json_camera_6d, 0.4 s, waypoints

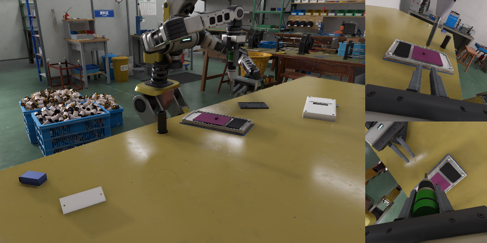R 223 -266 1324, 1 94 35, 47 31 -83, 37. L 269 -144 1453, -57 53 -63, -82 -31 49, 18. Base. Camera 490, 0 -93 -36
{"right": {"position": [0.223, -0.266, 1.324], "rotation": [0.885, -0.170, 0.434, 0.466, 0.310, -0.829], "gripper": 0.037}, "left": {"position": [0.269, -0.144, 1.453], "rotation": [-0.060, -0.792, -0.607, -0.818, -0.310, 0.485], "gripper": 0.018}, "base": [0.000, 0.000, 0.000]}

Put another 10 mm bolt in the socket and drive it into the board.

{"right": {"position": [0.217, -0.213, 1.283], "rotation": [0.885, -0.168, 0.434, 0.466, 0.310, -0.829], "gripper": 0.027}, "left": {"position": [0.317, -0.153, 1.481], "rotation": [0.007, -0.456, -0.890, -0.793, -0.545, 0.272], "gripper": 0.021}, "base": [0.000, 0.000, 0.000]}
